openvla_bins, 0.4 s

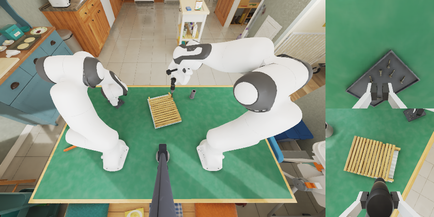R 84 -213 825, -41 64 65, -50 -75 43, 36. L -432 -90 1040, 0 49 87, 15 86 -49, 8. Head 0 60. Camera 1656, 0 -50 -87

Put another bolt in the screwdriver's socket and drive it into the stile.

129 128 129 128 128 128 84 128 131 132 128 128 128 29 128 128
